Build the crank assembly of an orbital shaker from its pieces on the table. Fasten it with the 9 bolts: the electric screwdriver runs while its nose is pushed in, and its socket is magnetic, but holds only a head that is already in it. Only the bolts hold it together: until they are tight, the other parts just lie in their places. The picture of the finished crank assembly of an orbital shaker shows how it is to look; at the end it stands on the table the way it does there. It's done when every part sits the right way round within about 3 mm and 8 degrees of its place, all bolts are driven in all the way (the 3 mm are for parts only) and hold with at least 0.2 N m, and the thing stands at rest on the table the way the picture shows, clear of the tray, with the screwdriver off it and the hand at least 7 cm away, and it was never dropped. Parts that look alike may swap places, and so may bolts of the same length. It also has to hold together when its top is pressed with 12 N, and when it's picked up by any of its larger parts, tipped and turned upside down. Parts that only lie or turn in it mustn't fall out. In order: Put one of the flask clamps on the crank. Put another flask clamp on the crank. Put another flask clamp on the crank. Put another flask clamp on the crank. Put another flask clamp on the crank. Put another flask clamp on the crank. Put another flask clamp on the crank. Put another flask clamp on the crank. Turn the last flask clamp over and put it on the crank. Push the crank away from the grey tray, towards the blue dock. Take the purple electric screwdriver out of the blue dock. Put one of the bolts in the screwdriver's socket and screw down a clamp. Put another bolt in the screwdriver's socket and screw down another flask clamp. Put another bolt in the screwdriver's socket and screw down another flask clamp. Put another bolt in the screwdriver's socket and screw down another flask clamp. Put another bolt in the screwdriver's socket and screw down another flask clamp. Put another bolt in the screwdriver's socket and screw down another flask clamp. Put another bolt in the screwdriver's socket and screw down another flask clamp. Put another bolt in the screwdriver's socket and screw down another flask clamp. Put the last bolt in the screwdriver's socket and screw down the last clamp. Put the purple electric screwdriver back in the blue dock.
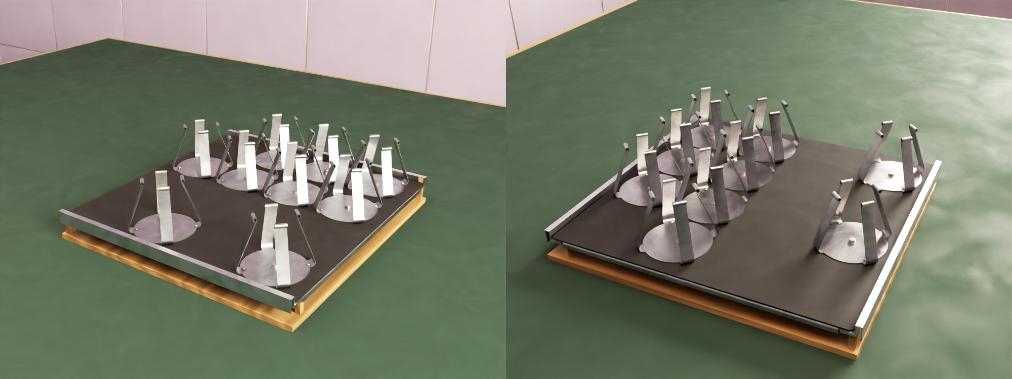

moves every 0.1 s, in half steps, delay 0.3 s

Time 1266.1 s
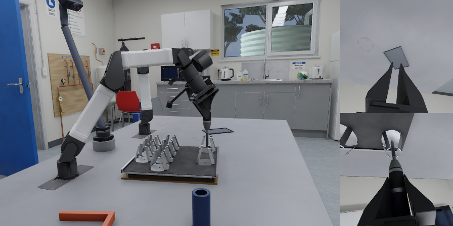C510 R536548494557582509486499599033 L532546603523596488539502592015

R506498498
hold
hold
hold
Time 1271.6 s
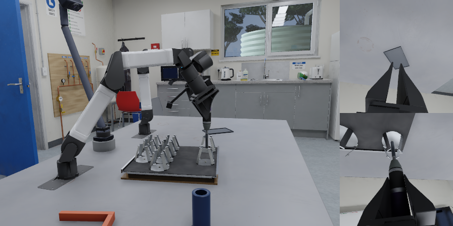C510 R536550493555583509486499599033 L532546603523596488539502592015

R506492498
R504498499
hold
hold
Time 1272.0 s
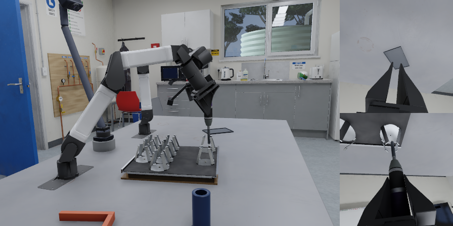C510 R537546494558581509486498599033 L532546603523596488539502592015

hold
hold
hold
hold
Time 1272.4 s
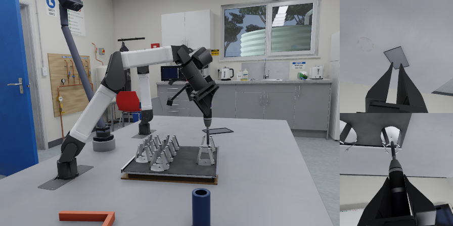C510 R536547493557582509486499599033 L532546603523596488539502592015

hold
hold
hold
hold
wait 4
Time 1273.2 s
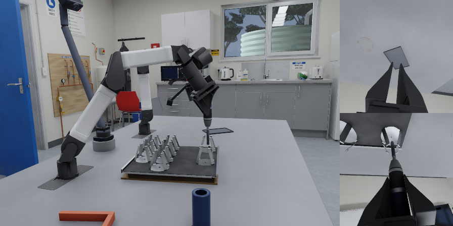C510 R536547493557582509486499599033 L532546603523596488539502592015

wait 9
R511496500
R511498500
R511502500
hold
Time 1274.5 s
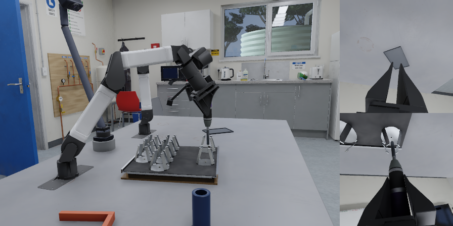C510 R536547493557582509486499599033 L532546603523596488539502592015

R514492503
hold
hold
hold
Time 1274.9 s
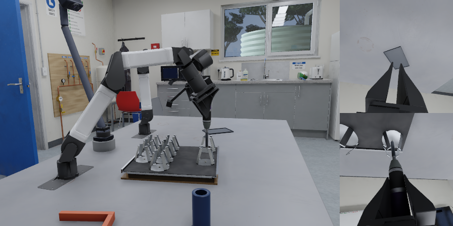C510 R535549493555583508486499599033 L532546603523596488539502592015

hold
hold
hold
hold
hold
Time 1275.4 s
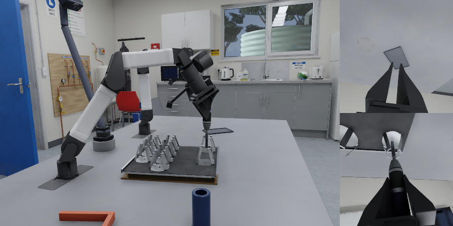C510 R536550493555583509486499599033 L532546603523596488539502592015

hold
hold
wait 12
R518484501
R519486503
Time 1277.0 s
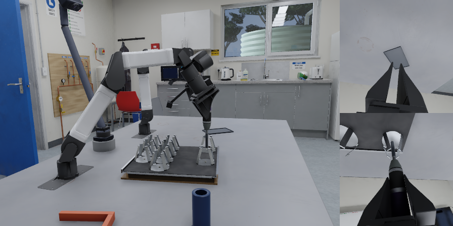C510 R536550493555583509486499599033 L532546603523596488539502592015

R521488504
R522492506
R524494506
R522496506
R521498504
hold
R518496501
